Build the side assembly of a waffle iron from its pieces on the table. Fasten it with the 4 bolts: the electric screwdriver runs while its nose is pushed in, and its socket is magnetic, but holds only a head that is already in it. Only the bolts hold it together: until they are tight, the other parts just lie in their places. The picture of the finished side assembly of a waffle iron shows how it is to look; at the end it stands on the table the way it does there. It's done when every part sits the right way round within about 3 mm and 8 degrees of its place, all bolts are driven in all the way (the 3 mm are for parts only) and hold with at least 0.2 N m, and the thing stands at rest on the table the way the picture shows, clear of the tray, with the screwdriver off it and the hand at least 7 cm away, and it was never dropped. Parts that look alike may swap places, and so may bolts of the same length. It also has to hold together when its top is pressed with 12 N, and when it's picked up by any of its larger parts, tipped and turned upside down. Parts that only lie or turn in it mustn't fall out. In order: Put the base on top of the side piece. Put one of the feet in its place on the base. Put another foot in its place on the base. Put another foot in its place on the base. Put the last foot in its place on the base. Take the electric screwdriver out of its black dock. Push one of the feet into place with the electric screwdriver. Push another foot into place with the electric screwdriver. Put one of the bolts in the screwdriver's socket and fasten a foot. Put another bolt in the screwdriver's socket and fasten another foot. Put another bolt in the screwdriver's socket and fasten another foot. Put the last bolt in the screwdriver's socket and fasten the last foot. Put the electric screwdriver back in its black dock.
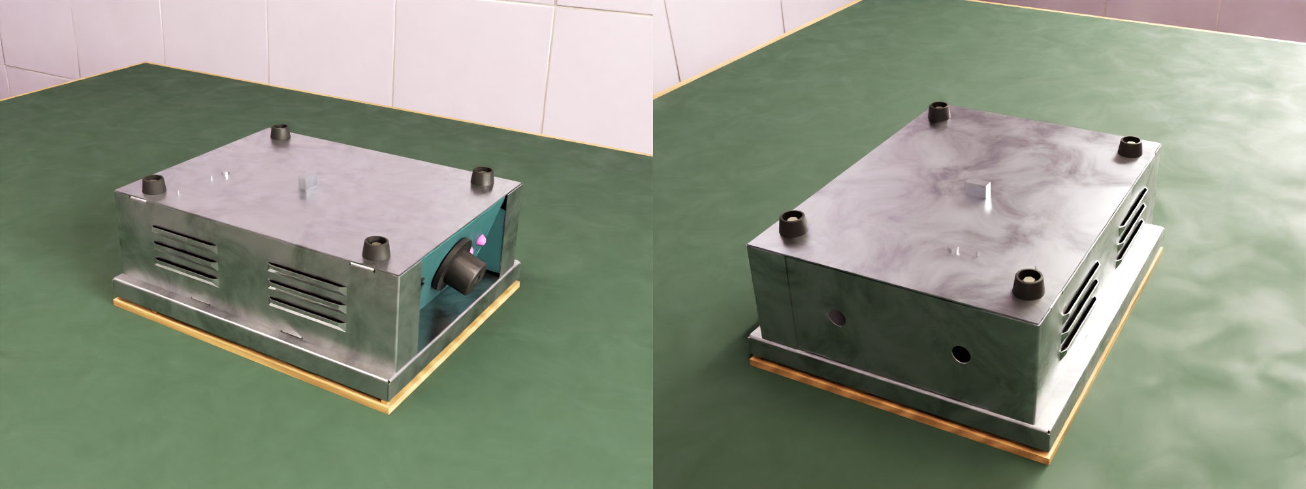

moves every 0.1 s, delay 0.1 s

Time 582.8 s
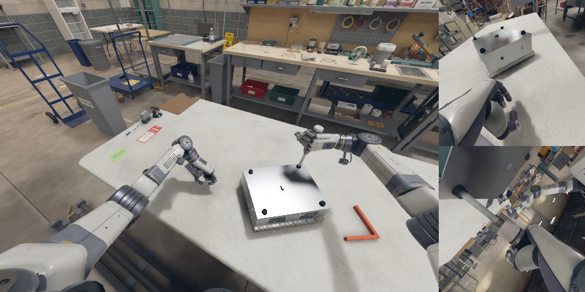C544 R583609384448508585416511447000t516541623i517549625m507541575r490539573l478538571e615587278 L482665357498593463400500505011t517471606i517434608m506457574r490460566l479461559e431611304

R501497500
R501490500
R501483501
R500476500501500501500
R499476499
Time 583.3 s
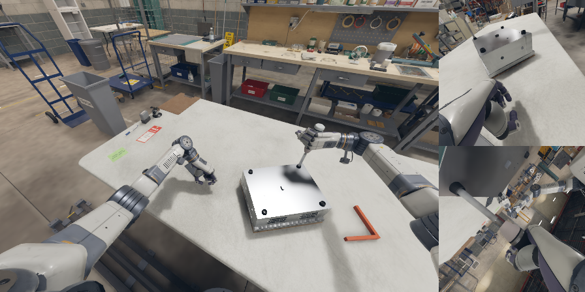C544 R583604384448507585415511448000t516541623i517549625m507541575r490539573l478538571e617585277 L482665356498593463400500505011t517471606i517434608m506457574r490460566l479461559e431611304

R499481499
R501486500
R500492500
R500496500
hold
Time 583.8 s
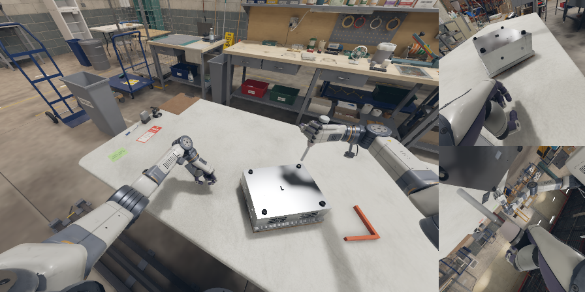C544 R583597384448506585415511448000t516541623i517549625m507541575r490539573l478538571e618583276 L482665356498593463400500505011t517471606i517434608m506457574r490460566l479461559e431611304

hold
hold
hold
hold
hold
hold
hold
hold
hold
hold
hold
hold
hold
hold
hold
hold
hold
hold
Rt507530485
hold
hold
hold
hold
hold
hold
hold
hold
hold
hold
hold
hold
hold
hold
hold
hold
hold
hold
hold
hold
hold
hold
hold
hold
hold
hold
hold
hold
hold
hold
Rt507531484
hold
hold
hold
hold
hold
hold
hold
hold
hold
hold
hold
hold
hold
hold
Rt508531484i507468481
hold
hold
hold
hold
hold
hold
hold
hold
hold
hold
Rt507530484
hold
hold
hold
hold
hold
hold
hold
Ri507467480
hold
hold
hold
hold
hold
Rt506530485i507467480
hold
hold
hold
hold
hold
Rt507530484
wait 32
Rt508530485
hold
hold
hold
hold
hold
hold
hold
Rt507530484
hold
hold
hold
hold
hold
hold
hold
hold
hold
hold
hold
hold
Rt506530485
hold
hold
hold
hold
hold
Rt507530484
hold
hold
hold
hold
hold
hold
hold
hold
hold
hold
hold
hold
hold
hold
hold
hold
hold
hold
hold
hold
hold
R500498500
R500490500
R499480500
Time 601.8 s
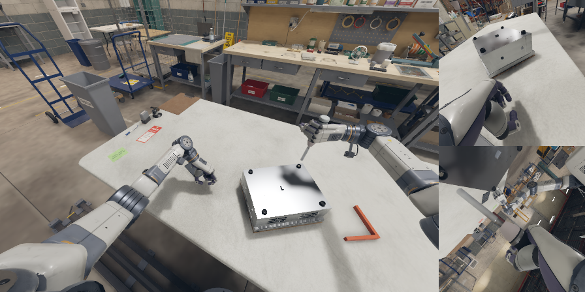C544 R583597384448506585415511448000t516541623i517549625m507541575r490539573l478538571e618583276 L482665356498593463400500505011t517471606i517434608m506457574r490460566l479461559e431611304

R499471500
R500467499
R501471499
R500478499
R499488499
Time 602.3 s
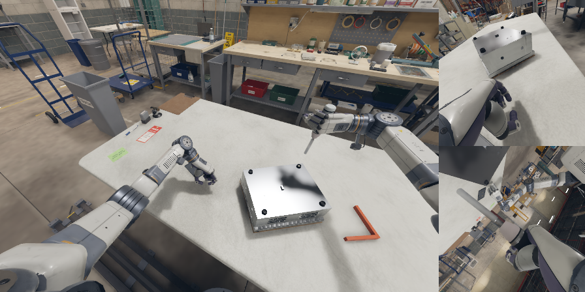C544 R583584384448506585415511448000t516541623i517549625m507541575r490539573l478538571e621578276 L482665356498593463400500505011t517471606i517434608m506457574r490460566l479461559e431611304

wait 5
R500499500
hold
hold
hold
B501501500
B503507500
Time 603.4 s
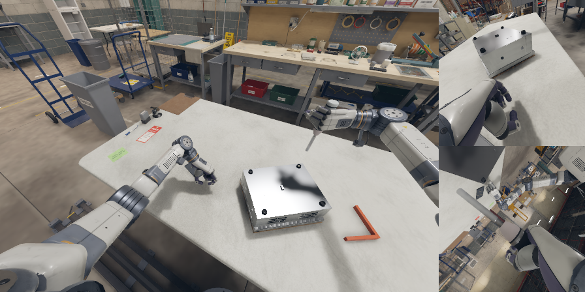C544 R583582384448506585415511448000t516541623i517549625m507541575r490539573l478538571e621577276 L482665356498593463400500505011t517471606i517434608m506457574r490460566l479461559e431611304

B507518500
B511531500
B516542500
B519551500
B521557500
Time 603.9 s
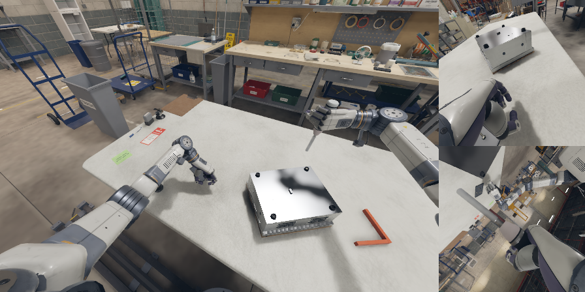C544 R583582384448506585415511448000t516541623i517549625m507541575r490539573l478538571e618577278 L482665357497593463400499506011t517471606i517434608m506457574r490460566l479461559e428611306

B523561500
B524563500
Rt508530484 B523563500
B522559500
B521554500
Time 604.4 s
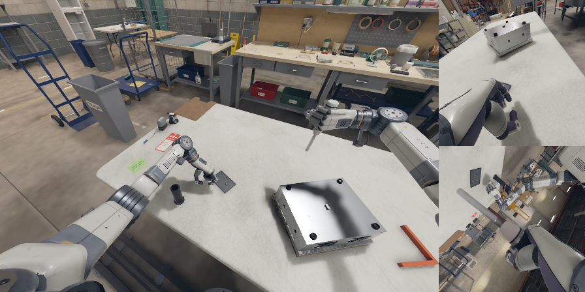C544 R583582384448506585415511448000t516541623i517549625m507541575r490539573l478538571e618577277 L482665356498593463400500505011t517471606i517434608m506457574r490460566l479461559e428611305

B517546500
B513538500
B510526500
B506514500
hold
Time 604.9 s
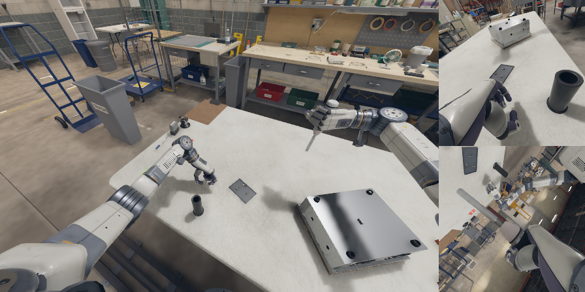C544 R583582384448507585415511448000t516541623i517549625m507541575r490539573l478538571e622577276 L482665356498593463400500505011t517471606i517434608m506457574r490460566l479461559e432611304

hold
hold
hold
hold
hold
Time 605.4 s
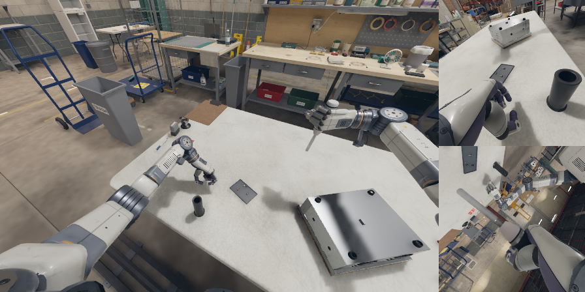C544 R583582384448506585415511448000t516541623i517549625m507541575r490539573l478538571e621577276 L482665357498593463400500505011t517471606i517434608m506457574r490460566l479461559e431611304

hold
Rt506530485
hold
hold
Rt507530484
